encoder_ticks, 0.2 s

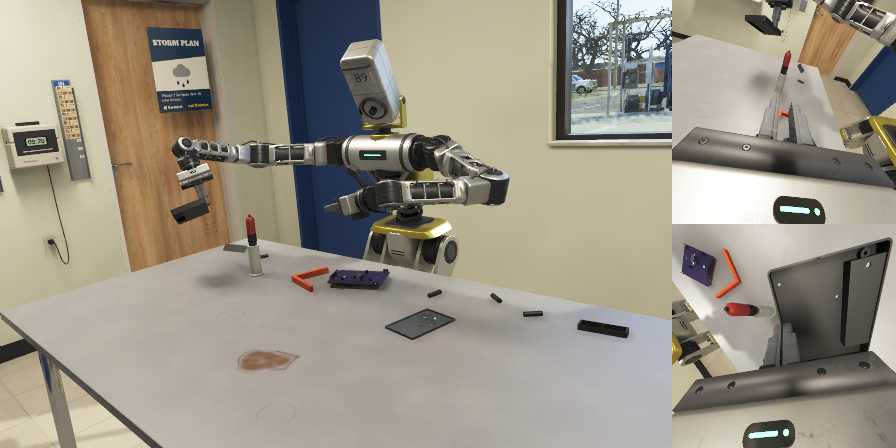R joints 92 53 -74 49 108 -104 -57, 525 -393 261, 1 47 -88, 86 -45 -23, 1. L joints 62 60 -61 95 148 -62 -75, 453 140 270, 0 -97 -25, -100 0 2, 15. Torso joints 375. Base. Camera 1415 1137 549, -68 -70 -23, -70 71 -9
3091,2647,1206,2604,3277,864,1395,1,2752,2735,1353,3133,3727,1342,1198,15,375,0,0,2048

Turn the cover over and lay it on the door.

3141,2586,1211,2522,3339,826,1379,0,2664,2663,1450,3154,3750,1402,1189,15,375,0,0,2048
